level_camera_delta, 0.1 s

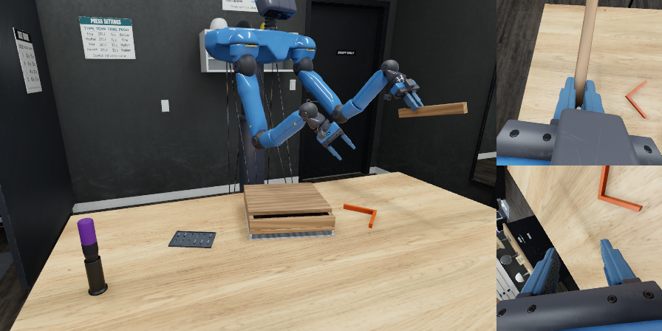R 395 304 1159, 69 71 -14, -70 71 14, 58. L 702 133 1236, 31 69 -66, -95 16 -28, 15. Base. Camera 1317, 0 30 95, 100 1 0

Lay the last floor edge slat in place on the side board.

R507486490500501500500 L466539490503510519486 B500500500
